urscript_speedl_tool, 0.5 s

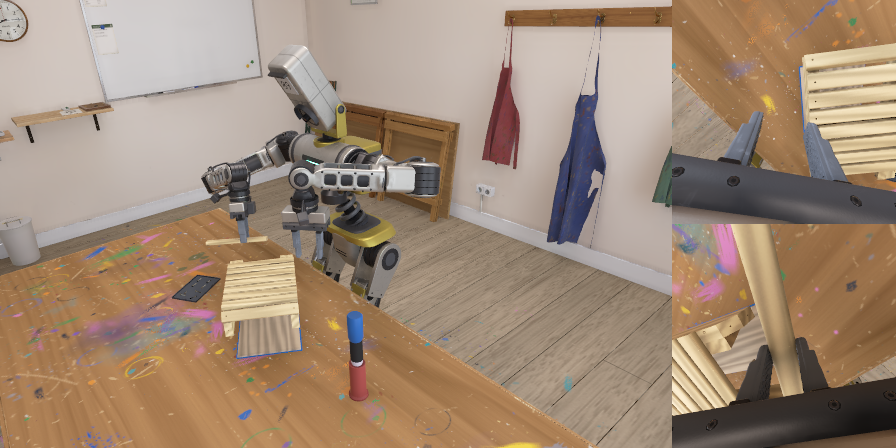R -332 675 1389, 3 97 -23, 2 23 97, 27. L -103 584 1095, 0 100 -1, -98 0 22, 46. Base. Camera 868, -3 42 91, 100 6 0

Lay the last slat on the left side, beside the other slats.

speedl(in_tool([-0.148, -0.140, 0.015, 0.13, -0.02, -0.24]), a=5) # right
rq_move(254) # right
speedl(in_tool([0.000, 0.000, 0.000, 0.00, 0.00, 0.00]), a=5) # left
rq_move(149) # left
set_base([0.000, 0.000, 0.000])
